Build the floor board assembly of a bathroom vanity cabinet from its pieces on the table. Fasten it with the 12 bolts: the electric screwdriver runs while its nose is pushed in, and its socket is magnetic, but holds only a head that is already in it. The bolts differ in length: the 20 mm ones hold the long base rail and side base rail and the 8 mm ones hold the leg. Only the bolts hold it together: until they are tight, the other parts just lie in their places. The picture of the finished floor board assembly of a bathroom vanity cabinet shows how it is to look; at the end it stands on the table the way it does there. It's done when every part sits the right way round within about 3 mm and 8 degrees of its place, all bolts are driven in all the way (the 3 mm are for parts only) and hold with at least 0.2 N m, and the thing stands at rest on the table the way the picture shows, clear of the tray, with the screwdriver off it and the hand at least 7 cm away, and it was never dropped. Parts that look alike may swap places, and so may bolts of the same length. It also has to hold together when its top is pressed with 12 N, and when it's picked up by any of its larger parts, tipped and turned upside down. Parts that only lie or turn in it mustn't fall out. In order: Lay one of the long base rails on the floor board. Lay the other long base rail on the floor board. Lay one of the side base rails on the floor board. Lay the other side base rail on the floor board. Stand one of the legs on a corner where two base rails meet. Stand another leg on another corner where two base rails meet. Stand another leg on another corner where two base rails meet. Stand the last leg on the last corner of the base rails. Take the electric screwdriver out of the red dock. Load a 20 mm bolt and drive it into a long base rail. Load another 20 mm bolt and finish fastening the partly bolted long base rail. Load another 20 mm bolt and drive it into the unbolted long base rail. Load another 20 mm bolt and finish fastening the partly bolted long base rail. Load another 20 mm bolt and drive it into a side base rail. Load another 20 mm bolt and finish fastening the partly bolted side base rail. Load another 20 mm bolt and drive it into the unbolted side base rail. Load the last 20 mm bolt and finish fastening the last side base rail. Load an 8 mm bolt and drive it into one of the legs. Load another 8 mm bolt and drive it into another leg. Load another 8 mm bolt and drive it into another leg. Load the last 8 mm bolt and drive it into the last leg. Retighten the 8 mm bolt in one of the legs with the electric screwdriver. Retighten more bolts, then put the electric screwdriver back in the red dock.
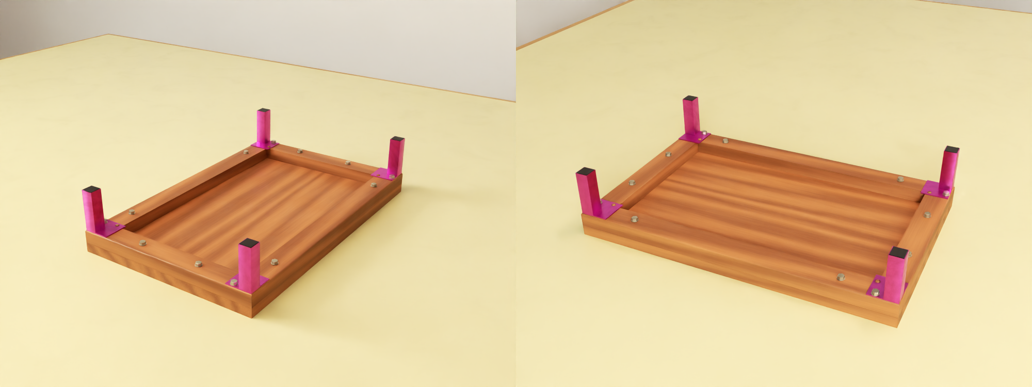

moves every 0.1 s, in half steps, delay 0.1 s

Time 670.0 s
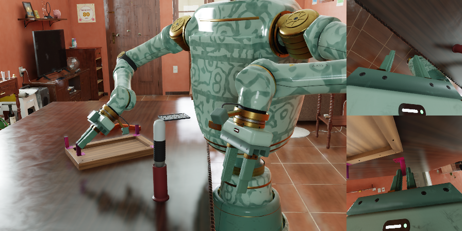C514 R415600537433563461549498413012e449539626 L527582421474596491464499593050e610521416

R503522503
R503514503e497500497
R501506501
R500500500500498500500
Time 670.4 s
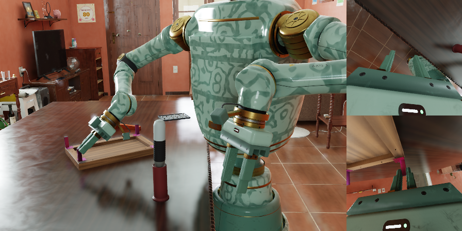C514 R415604538433563461549499413012e450541625 L527582421474596491464499593050e610521416

hold
hold
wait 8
R500502500
R500504500
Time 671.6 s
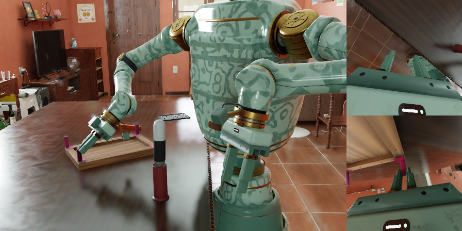C514 R415604538433563460550498413012e450540625 L527582421474596491464499593050e610521416

R500506500
R500506500
R499506501
R500506503
